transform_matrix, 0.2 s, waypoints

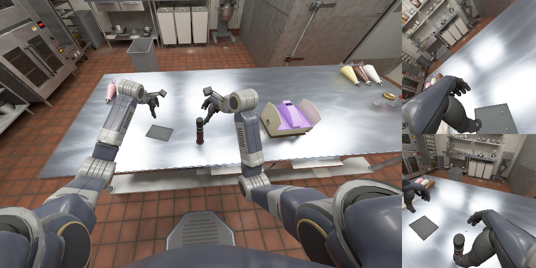R 543 -55 234, 4 47 -88, 100 -7 1, 78, tips 15 1 125, 23 93 126, 6 95 125, -10 40 67, -21 39 60. L 653 198 171, 0 0 -100, -100 0 0, 69, tips 15 -4 124, 21 -89 125, 4 -89 125, -12 -90 121, -28 -91 109. Base. Camera 108 -5 676, 59 -4 -80, -7 -100 0
right matrix: 0.060 0.997 0.044 0.543 0.881 -0.074 0.468 -0.055 0.470 0.011 -0.883 0.234; gripper: 0.078; thumb: 0.015 0.001 0.125; index: 0.023 0.093 0.126; middle: 0.006 0.095 0.125; ring: -0.010 0.040 0.067; little: -0.021 0.039 0.060
left matrix: -0.004 -1.000 0.001 0.653 -1.000 0.004 -0.001 0.198 0.001 -0.001 -1.000 0.171; gripper: 0.069; thumb: 0.015 -0.004 0.124; index: 0.021 -0.089 0.125; middle: 0.004 -0.089 0.125; ring: -0.012 -0.090 0.121; little: -0.028 -0.091 0.109
base: 0.000 0.000 0.000

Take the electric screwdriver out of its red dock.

right matrix: 0.027 1.000 0.009 0.547 0.978 -0.028 0.208 -0.042 0.208 0.003 -0.978 0.237; gripper: 0.070; thumb: 0.015 0.005 0.125; index: 0.023 0.089 0.126; middle: 0.006 0.090 0.125
left gripper: 0.070; middle: 0.004 -0.090 0.125; ring: -0.012 -0.090 0.122; little: -0.028 -0.090 0.109
